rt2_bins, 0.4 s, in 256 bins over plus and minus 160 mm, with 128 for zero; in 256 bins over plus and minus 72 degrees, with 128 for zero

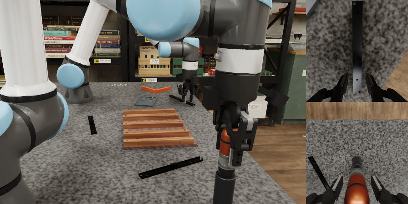R 521 -445 159, -1 -1 -100, 0 -100 1, 62. L 628 316 35, 0 -1 -100, 90 44 -1, 41. Camera 337 -841 379, 9 95 -30, 100 -9 1

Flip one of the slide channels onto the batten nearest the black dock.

0 128 128 128 128 128 128 68 129 128 125 128 128 128 253
